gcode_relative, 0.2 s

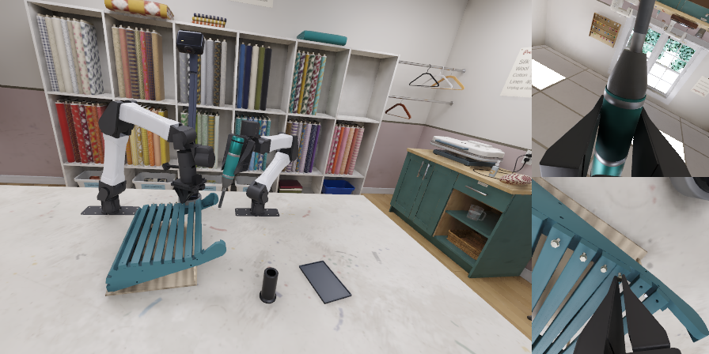R 165 -5 111, 5 9 -99, -80 60 2, 6. L 304 157 294, 94 -33 7, 33 93 -16, 37. Camera 990 135 556, -91 18 -37, 15 98 11

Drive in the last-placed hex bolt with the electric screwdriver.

T1 G91 G1 X-0.1 Y0.4 Z1.1 A0.2 B0.0 C-0.4 S0.0
T2 G91 G1 X0.0 Y0.0 Z0.0 A0.0 B0.0 C0.0 S27.4
